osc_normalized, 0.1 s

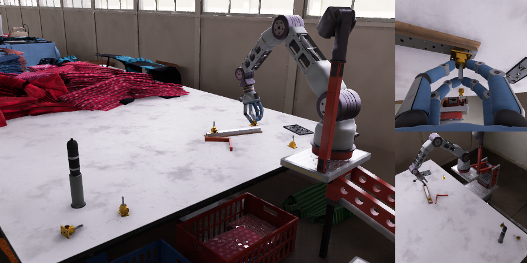R 799 -113 75, -38 0 -92, -6 -100 3, 16, tips 18 -17 146, 18 16 147, -18 7 143, -18 -7 143. Base. Camera -362 1336 635, 70 -63 -33, -66 -75 2

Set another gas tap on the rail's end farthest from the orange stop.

[0.000, 0.001, -0.016, 0.010, -0.009, -0.007, 0.98, 0.000, 0.000, 0.000, 0.000, 0.000, 0.000, 0.000, 0.000, 0.000, 0.000, 0.000, 0.000, 0.000, 0.000, 0.000]
